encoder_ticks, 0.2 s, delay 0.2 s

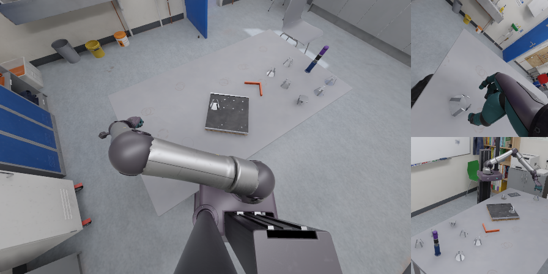R joints -84 64 -26 72 -20 29 72, 372 560 122, 2 -8 -100, 95 32 0, 43, tips 15 7 124, 15 86 126, 6 43 74, -10 40 66, -21 39 59. Torso joints 745. Base. Camera 1 158 848, 41 0 -91, 1 -100 0
1096,2776,1757,2869,1819,2383,2862,43,15,7,124,15,86,126,6,43,74,-10,40,66,-21,39,59,745,0,0,2048

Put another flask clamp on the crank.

1090,2919,1752,2706,1800,2534,2839,43,15,7,124,15,87,126,6,44,75,-10,40,66,-21,39,60,745,0,0,2048
